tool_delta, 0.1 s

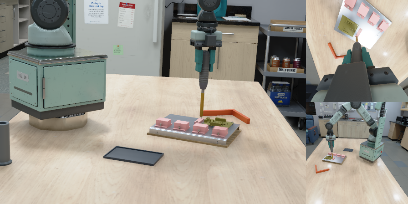R 184 293 1675, 0 100 0, -95 0 -32, 31. Camera 502, 1 24 97, 100 -4 0

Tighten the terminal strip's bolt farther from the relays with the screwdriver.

R500500501500500500469
